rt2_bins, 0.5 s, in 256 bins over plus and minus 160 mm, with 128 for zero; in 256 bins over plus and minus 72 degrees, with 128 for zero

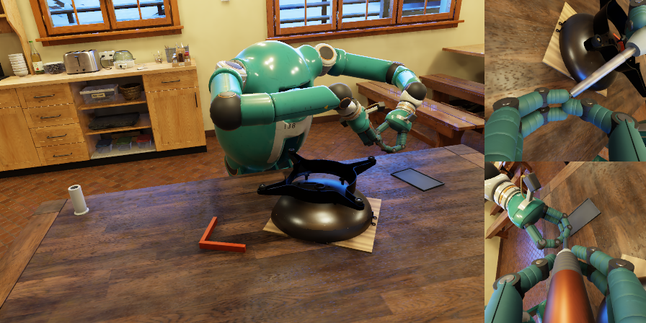R 442 17 218, 0 75 -66, 64 -51 -57, 18, tips 0 -19 146, 12 16 146, -12 18 146. L 436 103 134, -1 -72 -69, -64 -53 56, 0, tips 0 5 129, 12 -4 130, -12 -3 130. Base. Camera 1001 -917 614, -73 55 -41, 63 77 -8

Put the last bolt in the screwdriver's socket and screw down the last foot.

0 126 129 127 100 60 206 249 128 128 128 128 128 128 128 129 128 128 128 127 128 128 128 255 128 128 128 128 128 128 128 128 128 128 128 128
